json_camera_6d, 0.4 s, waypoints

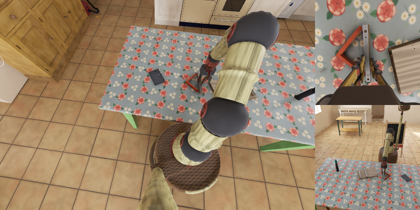R 344 -181 975, 0 40 92, 100 5 -2, 17. Base. Camera 1623, 0 -40 -91
{"arm": {"position": [0.344, -0.181, 0.975], "rotation": [0.056, -0.916, 0.397, 0.998, 0.051, -0.022], "gripper": 0.017}, "base": [0.000, 0.000, 0.000]}

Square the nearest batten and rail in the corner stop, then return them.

{"arm": {"position": [0.345, -0.176, 0.986], "rotation": [0.056, -0.917, 0.395, 0.998, 0.051, -0.023], "gripper": 0.000}, "base": [0.000, 0.001, 0.000]}
